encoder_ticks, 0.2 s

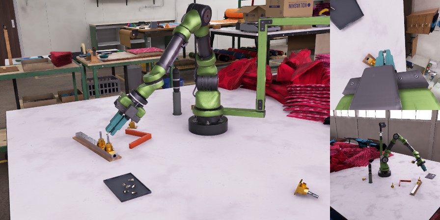R joints -9 24 -25 113 -67 27 -2, 454 -210 136, 38 -58 -72, 43 -57 70, 8. Camera 1451 399 540, -89 -36 -29, -37 93 -4
1951,2319,1762,3337,1281,2352,2029,8

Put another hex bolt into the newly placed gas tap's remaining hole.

2027,2292,1801,3327,1434,2366,2054,0
